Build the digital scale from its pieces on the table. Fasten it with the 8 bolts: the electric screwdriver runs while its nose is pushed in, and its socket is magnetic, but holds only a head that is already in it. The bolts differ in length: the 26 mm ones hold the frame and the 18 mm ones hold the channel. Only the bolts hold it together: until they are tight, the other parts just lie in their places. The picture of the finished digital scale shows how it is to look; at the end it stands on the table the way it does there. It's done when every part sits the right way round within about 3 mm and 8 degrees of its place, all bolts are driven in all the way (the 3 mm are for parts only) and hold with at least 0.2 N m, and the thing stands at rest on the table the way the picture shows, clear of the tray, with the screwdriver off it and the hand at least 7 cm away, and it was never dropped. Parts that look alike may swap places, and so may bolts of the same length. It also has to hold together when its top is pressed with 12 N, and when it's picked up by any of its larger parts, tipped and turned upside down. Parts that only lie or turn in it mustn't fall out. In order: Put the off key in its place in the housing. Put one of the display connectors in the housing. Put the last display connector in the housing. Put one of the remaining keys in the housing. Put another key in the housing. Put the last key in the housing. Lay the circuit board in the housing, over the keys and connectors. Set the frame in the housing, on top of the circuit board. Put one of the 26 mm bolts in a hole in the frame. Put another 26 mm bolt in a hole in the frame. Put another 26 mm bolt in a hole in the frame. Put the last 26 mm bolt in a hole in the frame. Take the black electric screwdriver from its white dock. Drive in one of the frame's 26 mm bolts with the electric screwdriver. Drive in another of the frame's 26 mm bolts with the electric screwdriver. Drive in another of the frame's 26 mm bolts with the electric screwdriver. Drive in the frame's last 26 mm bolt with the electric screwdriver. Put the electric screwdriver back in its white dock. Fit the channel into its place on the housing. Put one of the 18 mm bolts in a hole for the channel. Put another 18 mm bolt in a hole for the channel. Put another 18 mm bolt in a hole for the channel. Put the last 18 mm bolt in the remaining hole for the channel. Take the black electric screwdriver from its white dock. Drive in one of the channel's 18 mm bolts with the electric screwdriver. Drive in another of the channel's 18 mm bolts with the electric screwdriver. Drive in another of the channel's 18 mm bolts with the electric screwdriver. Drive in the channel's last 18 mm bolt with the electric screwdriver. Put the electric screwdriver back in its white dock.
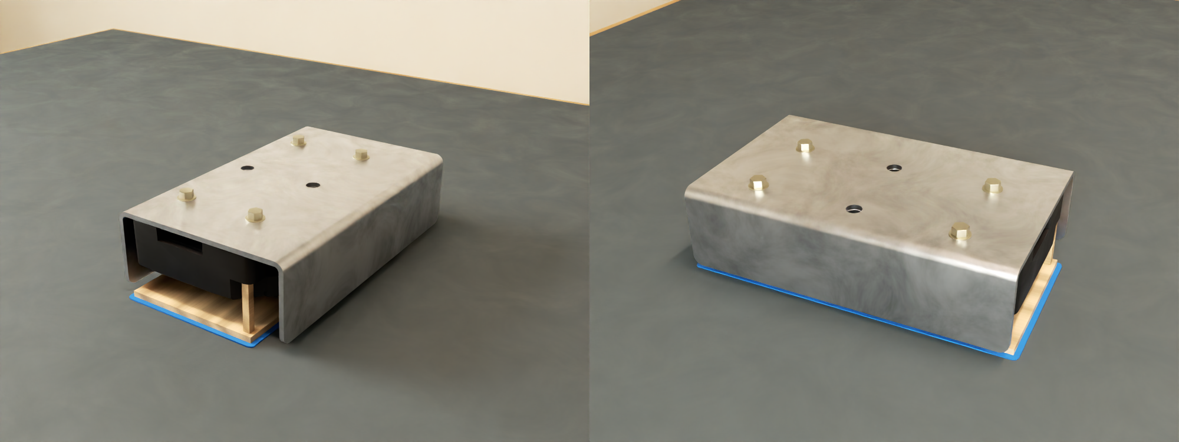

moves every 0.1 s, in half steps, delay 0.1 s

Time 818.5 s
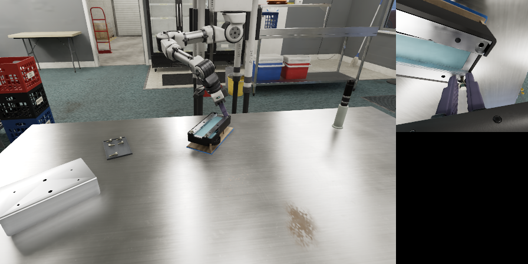C528 R531613498542591505490500599013e459544570

hold
hold
hold
hold
hold
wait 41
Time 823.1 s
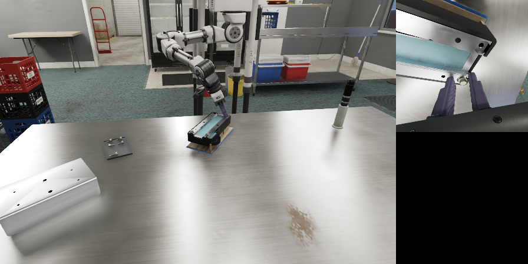C528 R531613498542591504490500600021e459544571

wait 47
R499498498
R491482496499500503500
R477464490498498505500
R450458477494496514500e497454499
R427462464490496523505
R413468453486494530500e501444493
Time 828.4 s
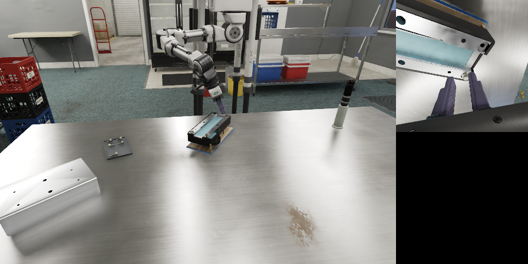C528 R524607495535594502488502599021e458536570

R406474450487494532500
R403478447487494532497e505454488
R401484448487494532500
R399490449486492534500
R400492451487492536500e507468487
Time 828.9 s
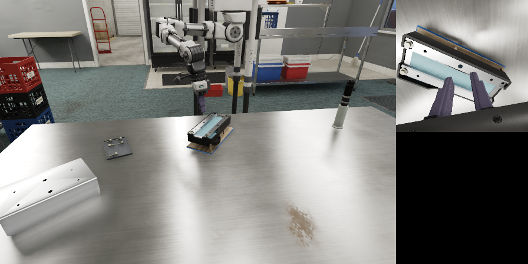C528 R499601482509599492481510598025e459526568

R401494452489492535500
R401496452489494535500
R399500453489494535500e508484485
R398502451489494535500
R396504452489494535500
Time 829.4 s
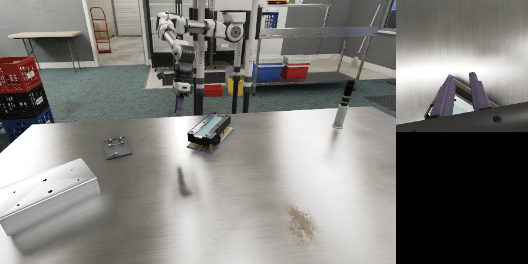C528 R473600469479596482472512595024e462521563

R399506453489492535500e509500478
R400512451492492536500
R400518451492494536500
R403528451490494537500e513526464
R405536452490494537500
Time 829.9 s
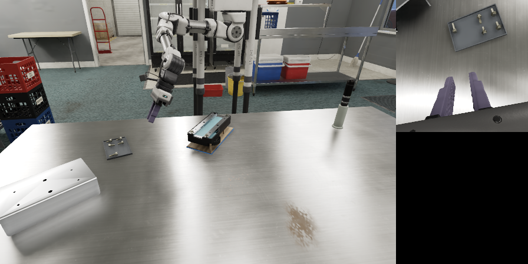C528 R447603456452583473463509592024e464524556

R411546454492494536500
R414558457493496535500
R425566460493496535500
R438566467493496531500
R458558476495496521500
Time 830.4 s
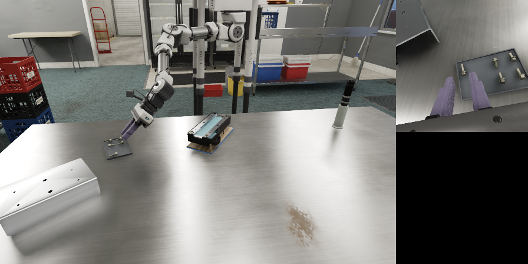C528 R424616445430563466457501590024e470539545

R474546484497498511500
R489528492
R497514499
R502504499500500500500
hold
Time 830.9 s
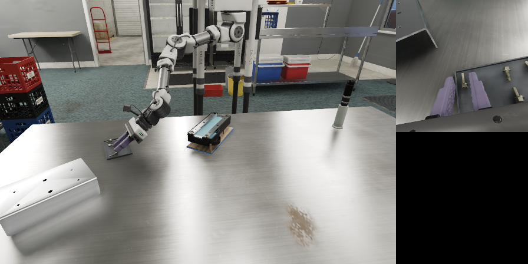C528 R419623442426557464456500590024e473546542

hold
hold
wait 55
R500504500
R497512499e507504492
R495518498
